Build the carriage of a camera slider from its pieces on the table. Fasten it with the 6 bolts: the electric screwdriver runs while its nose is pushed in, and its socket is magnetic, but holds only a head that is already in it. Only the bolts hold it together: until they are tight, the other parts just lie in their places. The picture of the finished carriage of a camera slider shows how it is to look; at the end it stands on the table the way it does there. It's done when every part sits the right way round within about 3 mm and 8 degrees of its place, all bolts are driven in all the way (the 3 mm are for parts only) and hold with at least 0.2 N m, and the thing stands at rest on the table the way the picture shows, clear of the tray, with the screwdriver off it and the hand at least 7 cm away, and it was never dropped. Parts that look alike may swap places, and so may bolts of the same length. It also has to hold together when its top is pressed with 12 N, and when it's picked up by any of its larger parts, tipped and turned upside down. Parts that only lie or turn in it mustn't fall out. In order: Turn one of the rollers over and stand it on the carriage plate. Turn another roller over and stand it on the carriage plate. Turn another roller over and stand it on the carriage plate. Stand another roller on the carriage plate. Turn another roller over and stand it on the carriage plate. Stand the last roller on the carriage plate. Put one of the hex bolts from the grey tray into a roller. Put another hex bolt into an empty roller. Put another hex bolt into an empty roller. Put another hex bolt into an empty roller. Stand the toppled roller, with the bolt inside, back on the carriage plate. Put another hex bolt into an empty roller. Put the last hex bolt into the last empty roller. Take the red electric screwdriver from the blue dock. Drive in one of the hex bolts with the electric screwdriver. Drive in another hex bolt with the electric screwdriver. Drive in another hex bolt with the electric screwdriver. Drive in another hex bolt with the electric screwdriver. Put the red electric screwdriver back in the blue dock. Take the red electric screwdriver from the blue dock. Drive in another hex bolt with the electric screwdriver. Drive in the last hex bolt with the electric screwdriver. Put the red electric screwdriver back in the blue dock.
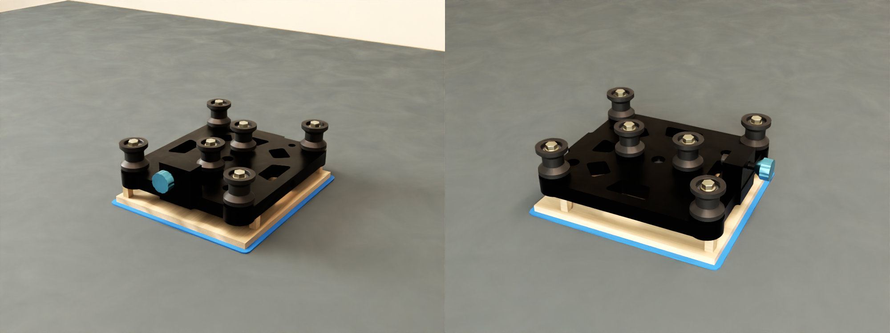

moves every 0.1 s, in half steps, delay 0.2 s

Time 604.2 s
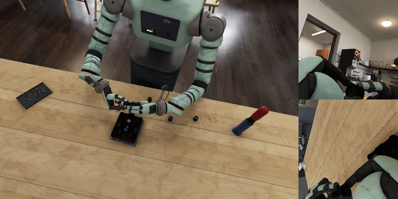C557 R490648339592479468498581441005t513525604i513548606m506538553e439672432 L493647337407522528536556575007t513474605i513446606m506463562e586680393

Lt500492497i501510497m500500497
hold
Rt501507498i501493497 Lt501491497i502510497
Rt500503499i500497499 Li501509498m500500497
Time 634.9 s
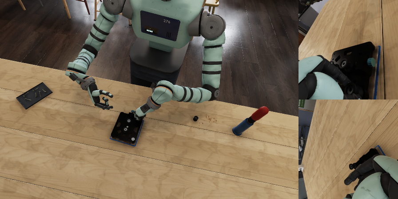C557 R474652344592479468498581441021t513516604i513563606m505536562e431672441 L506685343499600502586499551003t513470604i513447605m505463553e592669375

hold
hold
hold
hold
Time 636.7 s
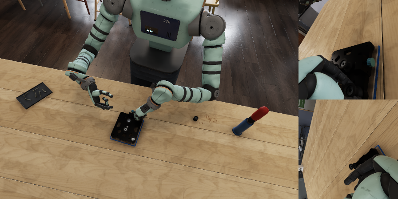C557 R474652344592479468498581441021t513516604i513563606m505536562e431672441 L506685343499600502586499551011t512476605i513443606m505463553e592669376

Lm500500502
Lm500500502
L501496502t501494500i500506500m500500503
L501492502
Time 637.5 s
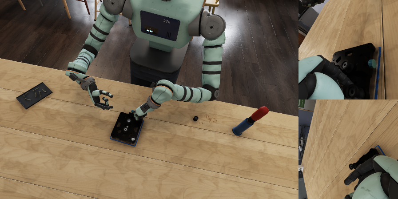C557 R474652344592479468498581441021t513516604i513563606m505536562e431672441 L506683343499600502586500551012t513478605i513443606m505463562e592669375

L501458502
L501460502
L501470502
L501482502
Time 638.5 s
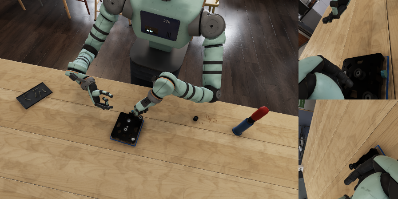C557 R474652344592479468498581441021t513516604i513563606m505536562e431672441 L506673343499600502586499551016t512481605i513441606m505463562e590664370

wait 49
L502496504500502500500
L503496507500504500500t501501500i500499500
L506498515500510500500t501503500i500497500
L508500525500516500500t500503500
L513500536500524500500
L516498543500530500500e517506510
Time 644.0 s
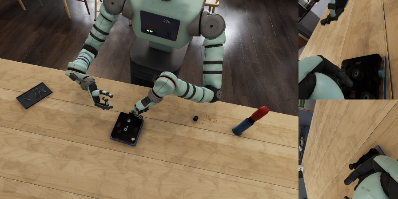C557 R474652344592479468498581441021t513516604i513563606m505536562e431672441 L507673344500600502587499549017t513481605i513440606m505463562e591664370

L516498548500534500500
L517500549502534499500
L517500549502534499500
L519500549500536500500
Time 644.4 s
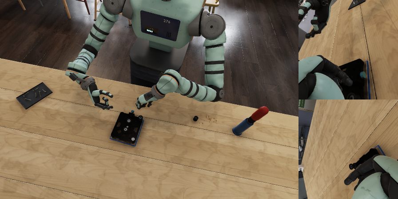C557 R474652344592479468498581441021t513516604i513563606m505536562e431672441 L510673353500600501596500527021t513484605i513438606m505463562e596665372

L519500549500534500500
L516500548502532499500e509504507
L513498540502528499500
L511498530502522499500
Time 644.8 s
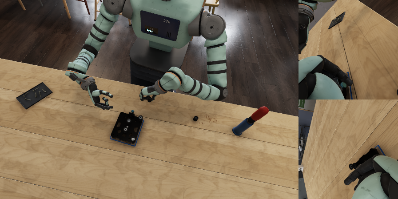C557 R474652344592479468498581441021t513516604i513563606m505536562e431672441 L513674363500600501600500505021t513484605i513438606m505463562e600665373

L509498520502514499500
L506498513500508500500
L502498506500504500500
hold
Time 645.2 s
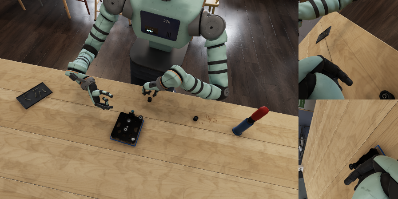C557 R474652344592479468498581441021t513516604i513563606m505536562e431672441 L515674370501600502599500486021t513484605i513438606m505463562e602665374

hold
hold
hold
hold
hold
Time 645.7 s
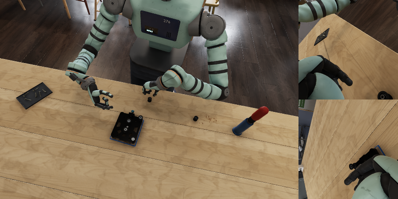C557 R474652344592479468498581441021t513516604i513563606m505536562e431672441 L516674371501600502599500483021t513484605i513438606m505463562e602665374

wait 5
L502500504
L502504506
L503512507
L504526514
L505538517
L507544517e508530544
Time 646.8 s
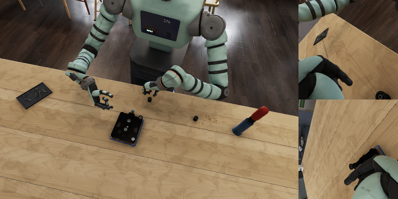C557 R474652344592479468498581441021t513516604i513563606m505536562e431672441 L516675372501600502599500483021t513484605i513438606m505463562e603666375

L507544512
L506540508
L504534505
L501526502
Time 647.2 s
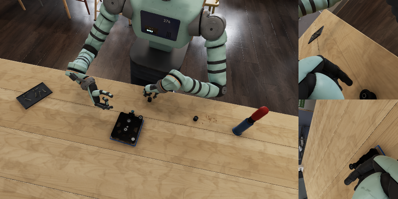C557 R474652344592479468498581441021t513516604i513563606m505536562e432672441 L517685375501600502599500483021t513484605i513438606m505463562e605672384

L501518502
L501508502
L501502502
hold
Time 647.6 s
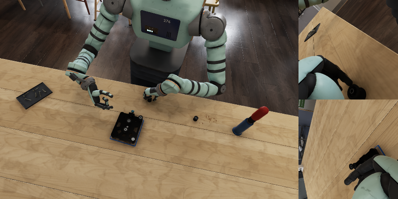C557 R474652344592479468498581441021t513516604i513563606m505536562e432672441 L517691375501600502599500483021t513484605i513438606m505463562e606674388

hold
Lt500496500i500504500
Lt500494500i500507500
Lt500494500
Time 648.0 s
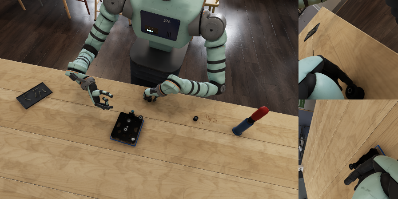C557 R474652344592479468498581441021t513516604i513563606m505536562e432672441 L517692375501600502599500484020t513484605i513438606m505463562e606674388

Lt500495500i500507500
Lt500495500i500507500
Lt500496500i500507500
Lt500495500i501508500
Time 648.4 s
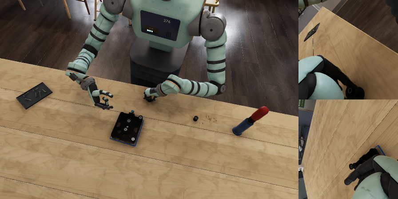C557 R474652344592479468498581441021t513516604i513563606m505536562e432672441 L517692375501600502599500484010t513477605i513446606m505463562e606674388

Lt500497499i501505498
Lt501493497i502509496m500500498
Lt501490497i502509496m500500497
Lt501490497i501509497
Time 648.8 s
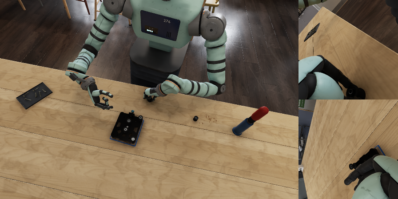C557 R474652344592479468498581441021t513516604i513563606m505536562e432672441 L517692375500600502599500484007t513476605i513449607m505463562e606674388

Lm500500497
hold
Lm500500497
hold
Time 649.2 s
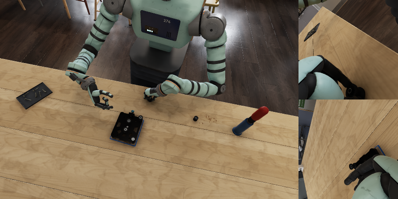C557 R474652344592479468498581441021t513516604i513563606m505536562e432672441 L517692375501600502599500484005t513474604i513450606m505463559e606674388

Lm500500498
Lm500500498
Lm500500498
Lm500500498
Lm500500498
Lt500492498
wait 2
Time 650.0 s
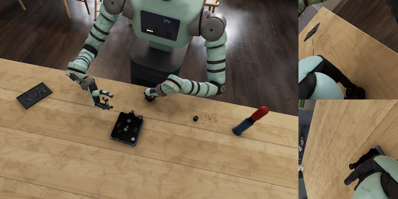C557 R474652344592479468498581441021t513516604i513563606m505536562e432672441 L517692375501600502599500484005t513474604i513450606m505463554e606674388

Lt501492498
hold
hold
hold
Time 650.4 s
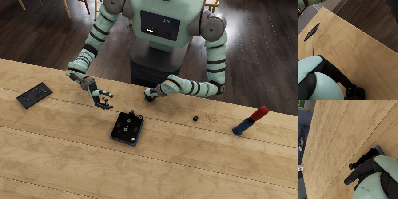C557 R474652344592479468498581441021t513516604i513563606m505536562e432672441 L517692375501600502599500484005t513474604i513450606m505463553e606674388

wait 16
R503498501 L501494502
R505498502497502499500 L501490502
R510500504496508495500 L500482500e495498493
R518502506492516492500 L499472498503498501500
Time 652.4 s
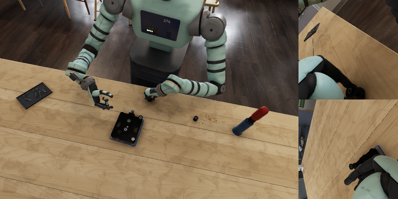C557 R474652344592479468498581441021t513516604i513563606m505536562e432672441 L517692375501600502599500484005t513474604i513450606m505463553e606674388

R525504507488522488500 L494464492508494503500
R530506509487526484500 L490458482514490507500
R527506508487524486500 L485458476519486509500
R523504508488520488500 L483462470524484511500
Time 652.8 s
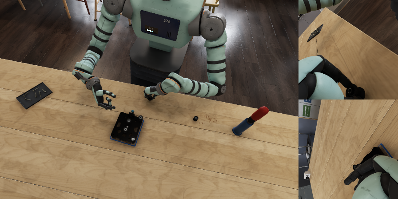C557 R477653345587472460496578437021t513516604i513563606m505536562e439677446 L517687374500600505599501485005t513474604i513450606m505463553e605673385

R516500506492514491500 L481464465526482515500e484498487
R510500502494508496500 L481462465526482515500
R505498502497504499500e506502504 L479462466524484516500
L480464467525484518500
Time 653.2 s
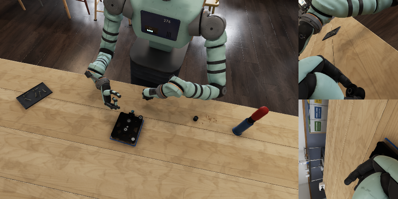C557 R482654346577460450493573432021t513516604i513563606m505536562e453684452 L513679368490597522599511498005t513474604i513450606m505463553e602670381

L482464468523484518500
L481464467521484519500
L481464467522486521500
L482466468520488522500e474510505
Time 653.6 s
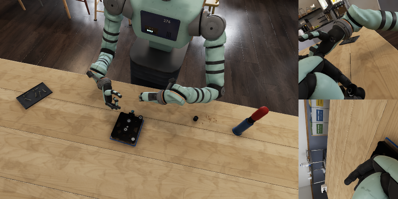C557 R482654346576460449492572431021t513516604i513563606m505536562e454684453 L508672362476590536597521512005t513474604i513450606m505463553e599670379

L482466468518488523500
L480464469518486523500
L480464469516488522500
L480464469517490523500
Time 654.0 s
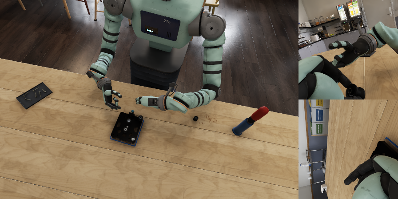C557 R482654346576460449492572431021t513516604i513563606m505536562e454684453 L503663353457577548590534527005t513474604i513450606m505463553e595671379

L480464469515490524500
L480466469513490525500
L480466469513490525500
L481466471510492524500
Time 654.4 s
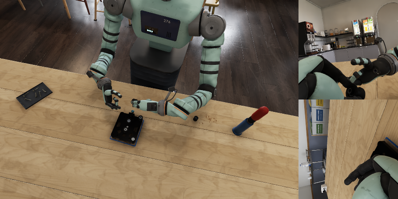C557 R482654346576460449492572431021t513516604i513563606m505536562e454684453 L499656347443563552582543538005t513474604i513450606m505463553e589672379

L483470475509494522500
L484474478506494519500
L490482487503496512500
L495490493502498506500
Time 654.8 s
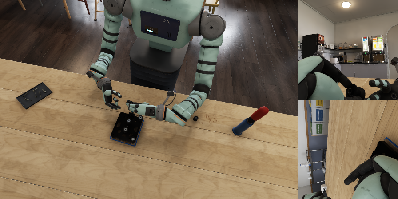C557 R482654346576460449492572431021t513516604i513563606m505536562e454684453 L495649340430547554571553547005t513474604i513451606m505463553e582672379

L499492498502498504500
hold
hold
hold
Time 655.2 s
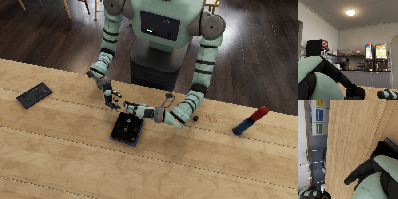C557 R482654346576460449492572431021t513516604i513563606m505536562e454684453 L492646336425539553565557550005t513474604i513451606m505463553e580672379

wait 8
R503496501500502500500
R508492499502504499500
R515486494504506498500e506500489
R520482491504508498500e502498484
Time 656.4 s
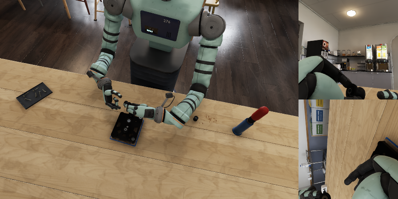C557 R483654345575460448492572431021t513516604i513563606m505536562e454684453 L492646336425539553565557550005t513474604i513451606m505463553e580672379

R524480490502508499500e501496482
R526480489502506499500e498494479
R523482488502504499500e490492476
R520486487e486492478
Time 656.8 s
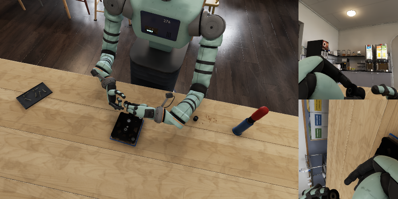C557 R487651343572460443489574434021t513516604i513563606m505536562e455684450 L492646336425539553565557550005t513474604i513451606m505463553e580672379

R515488489e490492481
R510490493
R508494499
hold
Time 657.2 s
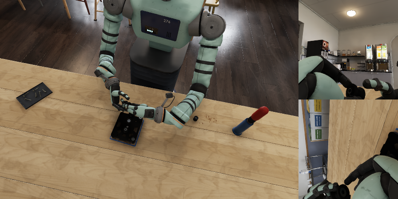C557 R491648340571460442488574434021t513516604i513563606m505536562e453683446 L492646336425539553565557550005t513474604i513451606m505463553e580672379

R501496502
Rt500503500i500495500
Rt500505500i500493500
Rt500505500i500493499
Rt500504500i500493499
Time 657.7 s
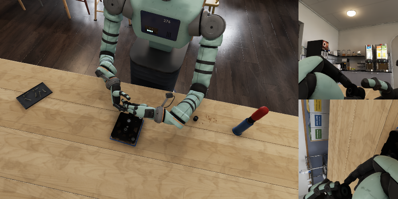C557 R491648340571460442488574434020t513516604i513562606m505536562e454683445 L492646336425539553565557550005t513474604i513451606m505463553e580672380

Rt500504500i500494500
Rt500504500
Rt499504500i500495500
Rt500504500i501494500
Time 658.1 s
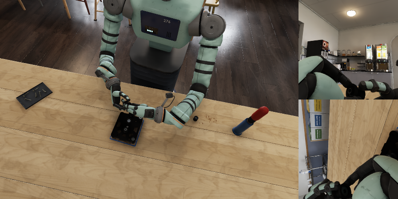C557 R491648340571460442488574434010t513522604i513554605m505536562e454683445 L492646336425539553565557550005t513474604i513451606m505463553e580672380

Rt500501500i500498500
Rt501505499i501495498m500500499
Rt501509497i501491496m500500497
hold
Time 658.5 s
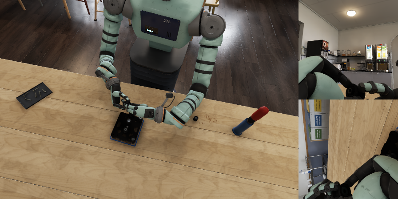C557 R491648340571461442488574434007t513524605i513551606m505536562e454683445 L492646336425539553565557550005t513474604i513451606m505463553e580672380

Rt500509498i501491498m500500497
Rm500500497
Lt502492498
Rt501508498i502491497m500500497
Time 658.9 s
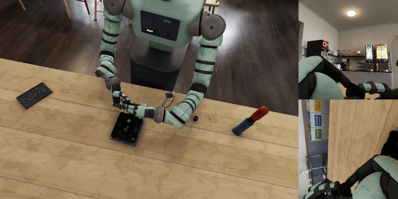C557 R491648340571460442488574434005t513526604i513550606m505537559e454683445 L492646336425539553565557550005t513474604i513451606m505463553e580672380

hold
Rm500500498 Lt501492498
Rm500500498 Lt501495499i501506498
Rm500500498 Lt500499500i500501500
Lt500501500i500499500
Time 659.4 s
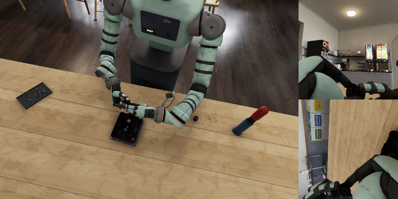C557 R491648340571461442488574434005t513525605i514549606m505537556e454683445 L492646336425539553565557550005t513474604i513451606m505463553e580672379

Rm500501498 Lt500502500i500499500
Lt500502500i500498500
Lt500503500i499498500
Lt500507500i499490499m500500502
